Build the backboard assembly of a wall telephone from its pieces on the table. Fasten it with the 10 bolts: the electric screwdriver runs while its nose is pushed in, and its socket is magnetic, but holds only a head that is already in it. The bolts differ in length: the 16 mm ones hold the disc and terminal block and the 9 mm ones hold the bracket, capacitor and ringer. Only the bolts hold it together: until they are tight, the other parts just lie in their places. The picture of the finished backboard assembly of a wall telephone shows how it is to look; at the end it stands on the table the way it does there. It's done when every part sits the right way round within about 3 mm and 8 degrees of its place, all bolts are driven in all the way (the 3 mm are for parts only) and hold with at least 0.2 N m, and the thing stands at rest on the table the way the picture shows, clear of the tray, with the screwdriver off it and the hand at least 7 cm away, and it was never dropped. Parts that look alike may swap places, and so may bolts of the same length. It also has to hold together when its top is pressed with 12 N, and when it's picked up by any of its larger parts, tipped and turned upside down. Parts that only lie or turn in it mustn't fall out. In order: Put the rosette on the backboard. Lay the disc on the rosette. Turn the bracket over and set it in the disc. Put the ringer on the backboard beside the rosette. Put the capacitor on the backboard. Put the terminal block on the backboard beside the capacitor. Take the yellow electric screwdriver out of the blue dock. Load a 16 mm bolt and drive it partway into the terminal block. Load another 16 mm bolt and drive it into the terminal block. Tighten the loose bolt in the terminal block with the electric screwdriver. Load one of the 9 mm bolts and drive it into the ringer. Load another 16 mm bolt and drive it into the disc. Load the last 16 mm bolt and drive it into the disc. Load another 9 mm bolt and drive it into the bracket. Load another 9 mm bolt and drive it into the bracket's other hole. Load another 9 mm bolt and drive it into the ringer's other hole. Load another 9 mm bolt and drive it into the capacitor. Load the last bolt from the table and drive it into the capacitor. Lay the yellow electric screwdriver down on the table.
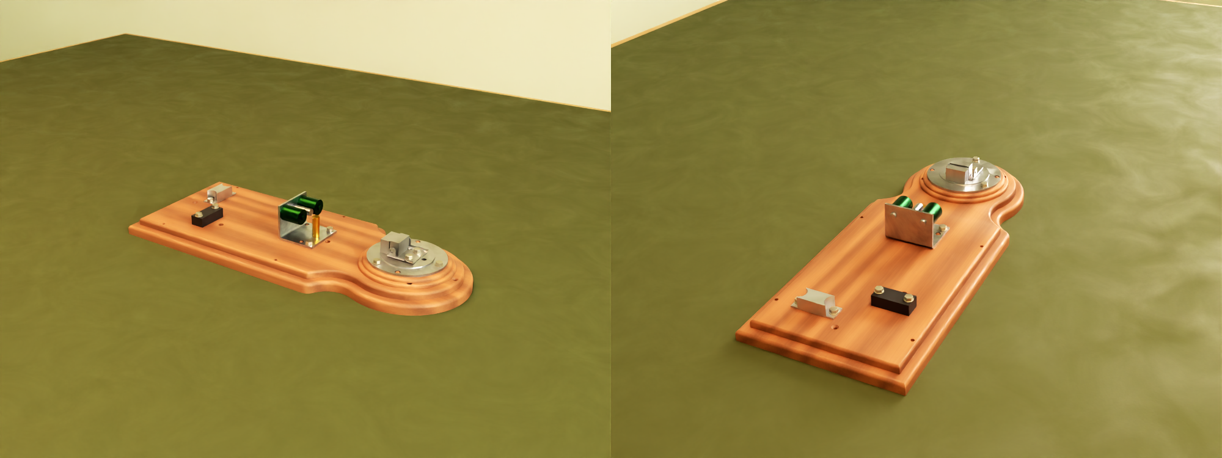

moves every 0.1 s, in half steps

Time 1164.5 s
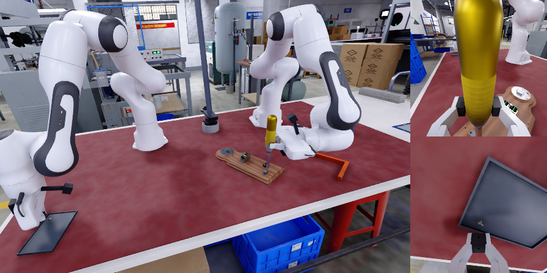C526 R361624372500600500548500413000e410492437 L552592420400499499499500600033e588493485

R498512500500520500500
R498510500500510500500
R500504498
R502504502
R504502502
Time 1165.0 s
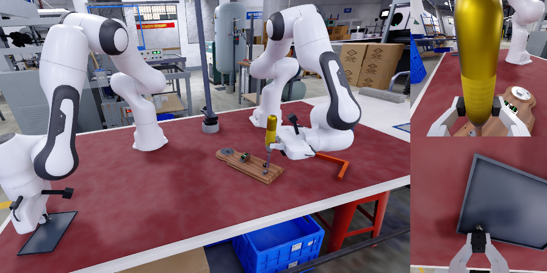C526 R361627372500600500537500407000e410494436 L552592420400499499499500600033e588493485

R506502504
R510500503
R512500503
R512500503
R512500503
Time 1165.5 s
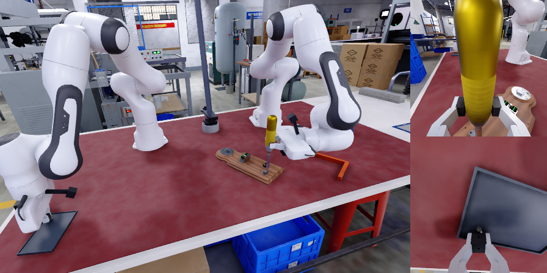C526 R363627373500600500537500407000e411493436 L552592420400499499499500600033e588493485

R512500503
R512500503
R506498504
R504496502500500500509
R500490500500496500500
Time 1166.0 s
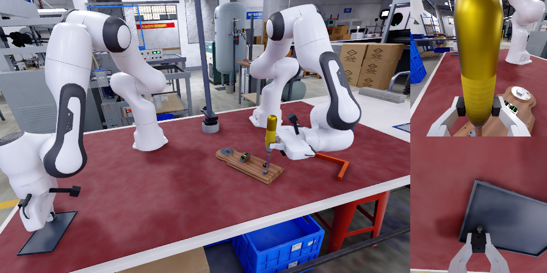C526 R365627374500600500537500407000e412492437 L552592421400499499499500600033e588493485

R500486498500490500500
R500486498500486500500
R500490500500486500500
R500494500500490500500
hold
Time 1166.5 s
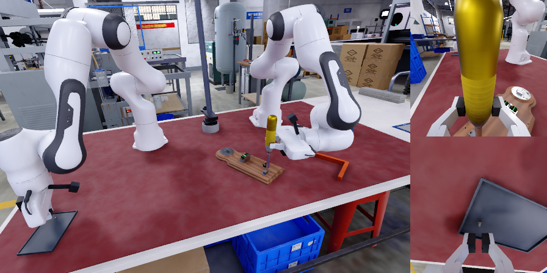C526 R365624374500600500547500412008e412490439 L552592420400499499499500600033e588493485

hold
hold
hold
hold
hold
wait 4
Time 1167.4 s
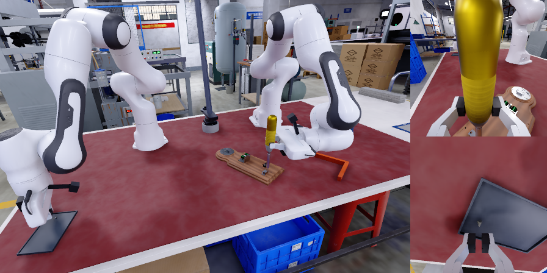C526 R366624374500600500547500412008e412490439 L552592420400499499499500600033e588493485

hold
hold
hold
hold
hold
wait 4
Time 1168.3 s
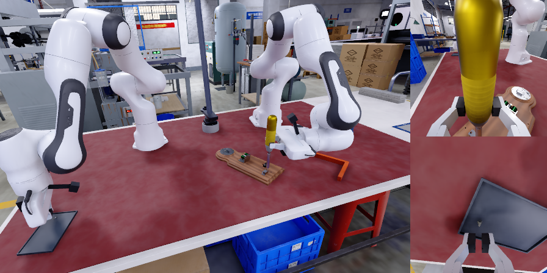C526 R366624374500600500547500412008e412490439 L552592420400499499499500600033e588493485

hold
hold
hold
hold
hold
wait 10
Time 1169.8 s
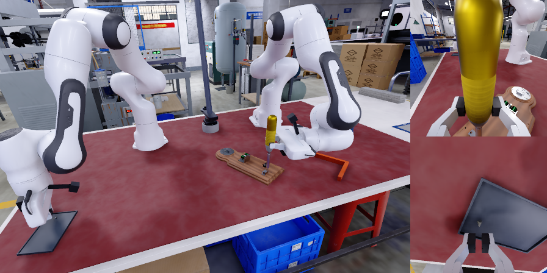C526 R366624374500600500547500412008e412490439 L552592420400499499499500600033e588493485

hold
hold
hold
hold
hold
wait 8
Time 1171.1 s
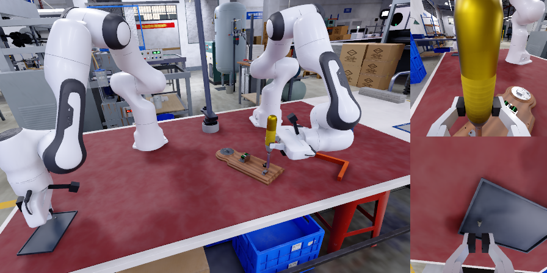C526 R366624374500600500547500412008e412490439 L552592420400499499499500600033e588493485

hold
hold
hold
hold
hold
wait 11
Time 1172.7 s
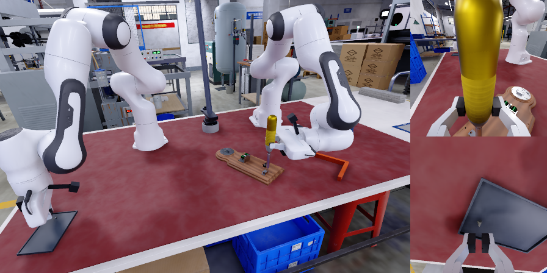C526 R366624374500600500547500412008e412490439 L552592420400499499499500600033e588493485

hold
hold
hold
hold
hold
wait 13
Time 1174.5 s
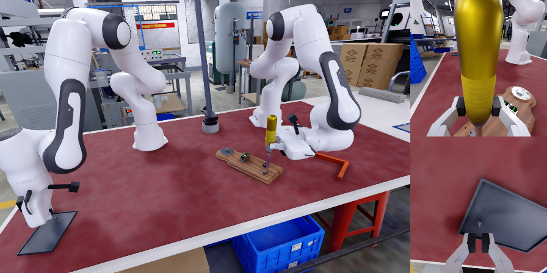C526 R366624374500600500547500412008e412490439 L552592420400499499499500600033e588493485

hold
hold
hold
hold
hold
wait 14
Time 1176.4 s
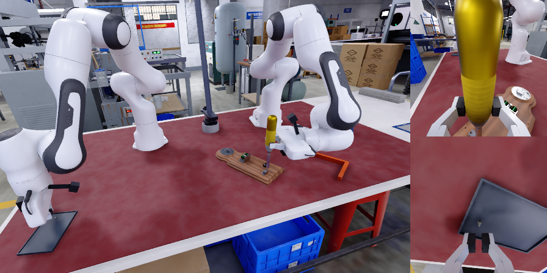C526 R366624374500600500547500412008e412490439 L552592420400499499499500600033e588493485

hold
hold
hold
hold
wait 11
R500502500500502500500
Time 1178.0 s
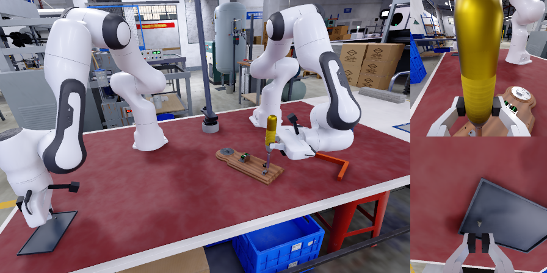C526 R366624374500600500547500412008e412490439 L552592420400499499499500600033e588493485

R500504500500506500500
R498508500500510500500
R498510498500512500500
R498512498500510500500
R500510498500508500500
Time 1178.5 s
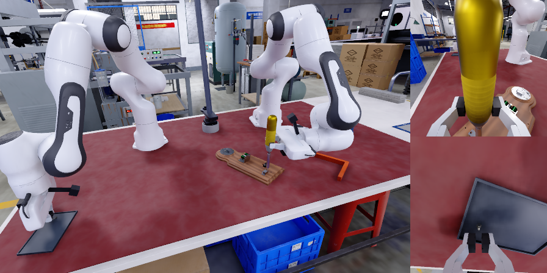C526 R365626374500600500540500408008e412492438 L552592420400499499499500600033e588493485

R500510500
R500508500
R500506500
R500504500
hold
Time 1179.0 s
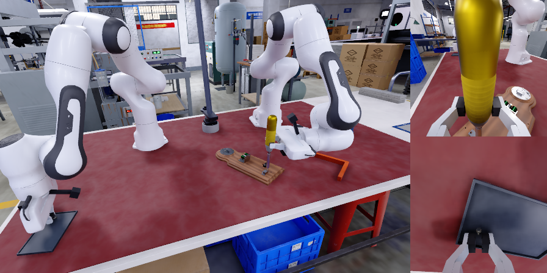C526 R365628374500600500538500407008e412493436 L552592420400499499499500600033e588493485

hold
R500500500
hold
R500502500
R500502500500500500492
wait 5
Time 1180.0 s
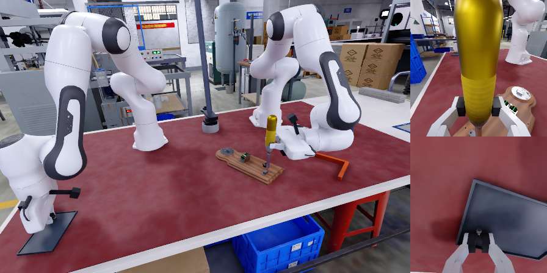C526 R365628374500600500538500407008e412493436 L552592420400499499499500600033e588493485

hold
hold
hold
hold
hold
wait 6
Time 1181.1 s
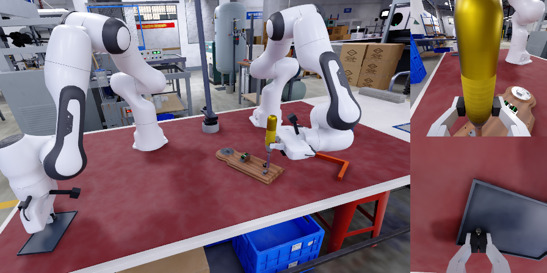C526 R365628374500600500538500407002e412493436 L552592420400499499499500600033e588493485

R502498500500500500509
R502492500
R500484500
R498478500500500500509
R500478498500500500509
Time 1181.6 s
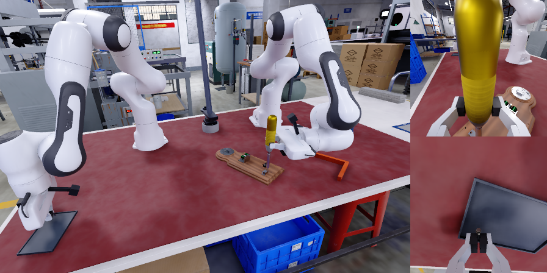C526 R365625374500600500538500407003e413491438 L552592420400499499499500600033e588493485

R500482498
R500488500
R500496500500500498509
R500500500
hold
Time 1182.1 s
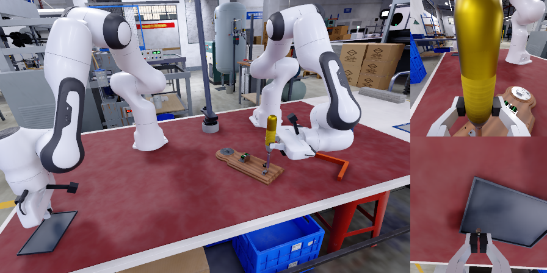C526 R365623374501600500538500407003e413490439 L552592421400499499499500600033e588493485

hold
hold
hold
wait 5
R506498502502500500500
R518498505502500496500
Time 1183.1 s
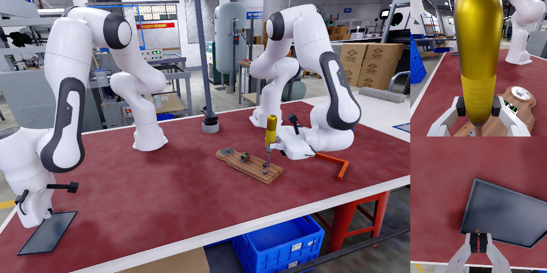C526 R366623374501600500538500407003e413490439 L552592420400499499499500600033e588493485

R537496510503502488500
R559494521507502478500
R580488525508502471500
R596486531510502465500
R602484534512502463500 L500494500
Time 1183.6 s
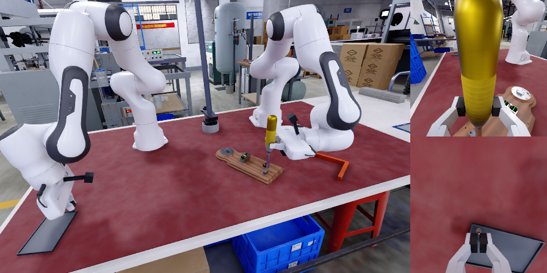C526 R385620380523597506536498407003e413485444 L552592420400499499499500600033e588493485

R602486536512502461500 L498486498
R604486534512502461500 L488474497
R604488534514502461500 L468464496
R606486532514502461500 L448458495e477476525
R606486536514502459500 L430464494
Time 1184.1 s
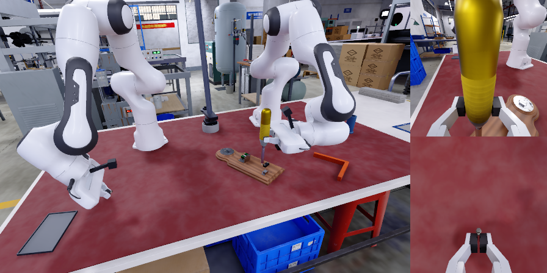C526 R413617389554583516533497406003e413481449 L544584419400499499499500600033e586489489

R604484536512502461500 L415468493
R598484534512502463500 L405472491
R596482532512502463500 L399470492
R600484534512502461500 L395472494
R604484534514502461500 L393470492
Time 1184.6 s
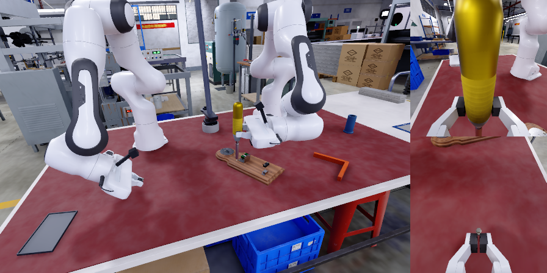C526 R437613397576561521530496405003e414481449 L521577417400499499499500600033e579485494

R606482534514502461500 L391472492
R604482534514502461500 L395474492e463500512
R602482534514502461500 L401474494
R600484534514500461500 L413480493
R602484532512500461500 L431486492
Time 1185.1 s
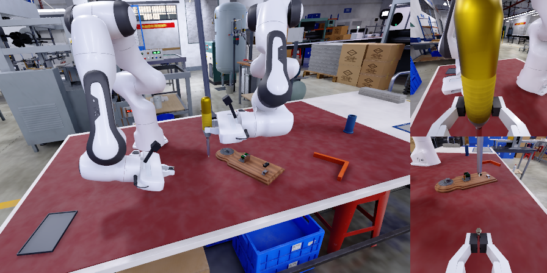C526 R467608407593526527528498404003e416485444 L493570415400499500500500600033e570486496

R598486530512502463500 L450496493
R590488529512502467500e518532469 L465502492
R573492524510502473500 L476504493
R551494517507500482500 L486504495
R527496508503500488500 L492502496
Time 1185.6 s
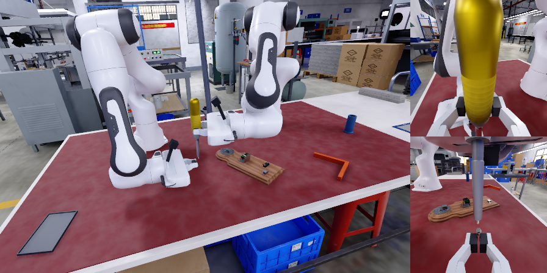C526 R486605413596501527527500404003e419492437 L485571414400499499499500600033e567488495

R510498503
hold
hold
R500500500
hold
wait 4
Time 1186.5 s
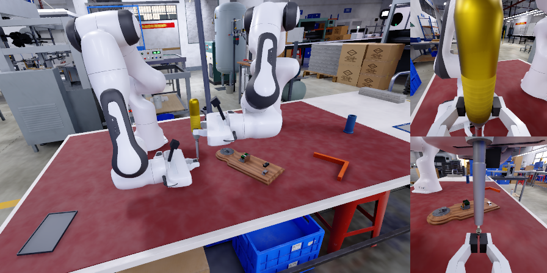C526 R487605414596500527527500404003e419493436 L485571414400499499499500600033e567488495

hold
hold
hold
hold
hold
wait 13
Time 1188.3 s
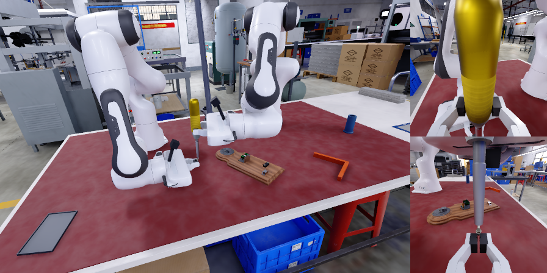C526 R487605414596500527527500404003e419493436 L485571414400499499499500600033e567488495

hold
hold
hold
hold
hold
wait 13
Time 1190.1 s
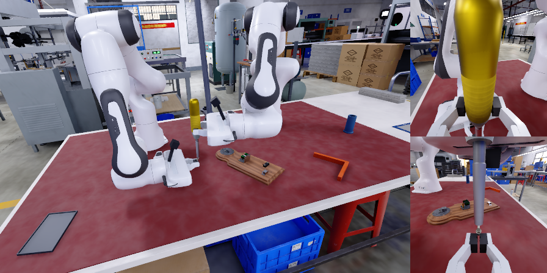C526 R487605414596500527527500404003e419493436 L485571414400499499499500600033e567488495

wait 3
L500500500
L500502500
L500506500
L500508500
L500510500
